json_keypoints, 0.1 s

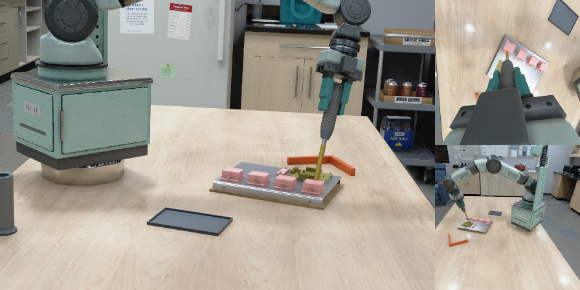R 428 381 200, 11 -34 -93, -42 -87 27, 31. Camera 1439 -890 502, -71 66 -24, 67 74 4
{"arm": {"points": [414.8, 421.6, 312.2, 438.4, 403.1, 193.2, 417.0, 358.8, 206.8]}}

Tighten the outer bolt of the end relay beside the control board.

{"arm": {"points": [414.6, 421.6, 317.8, 431.9, 389.6, 203.0, 423.6, 372.2, 208.3]}}
